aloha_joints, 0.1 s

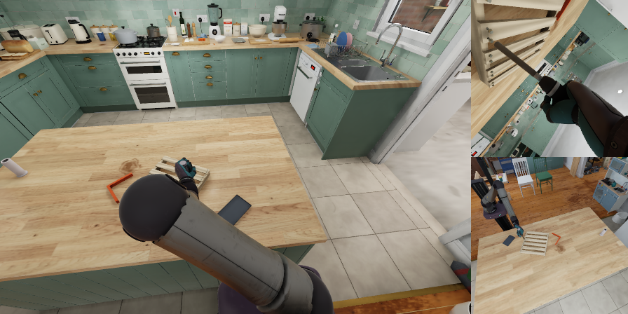R joints -63 51 -29 108 42 -48 -91, 604 255 206, 86 -51 -10, 49 86 -14, 0, tips 35 64 102, 20 38 67, 6 37 67, -9 33 63, -22 32 60. Torso joints 679. Base. Camera 23 145 807, 70 -9 -71, -13 -99 0
[-1.106, 0.897, -0.510, 1.879, 0.730, -0.834, -1.590, 0.00, 0.035, 0.064, 0.102, 0.020, 0.038, 0.067, 0.006, 0.037, 0.067, -0.009, 0.033, 0.063, -0.022, 0.032, 0.060, 0.679, 0.000, 0.000, 0.000]

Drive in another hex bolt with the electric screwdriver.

[-1.099, 0.908, -0.505, 1.877, 0.725, -0.839, -1.579, 0.00, 0.034, 0.065, 0.102, 0.021, 0.046, 0.056, 0.005, 0.047, 0.059, -0.011, 0.043, 0.054, -0.023, 0.042, 0.048, 0.679, 0.000, 0.000, 0.000]
